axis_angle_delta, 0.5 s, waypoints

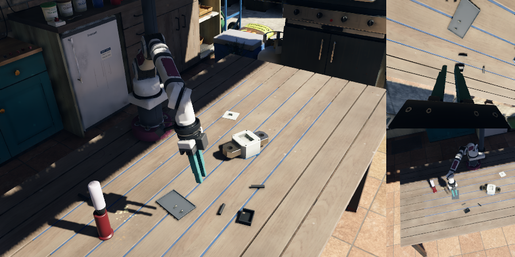R 475 -291 187, 19 5 -98, -25 97 0, 18. Camera 943 -900 860, -52 65 -56, 80 60 -4

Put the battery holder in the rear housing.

position: 9.0 8.2 -11.3; rotation: -0.19 0.36 0.91 2.1
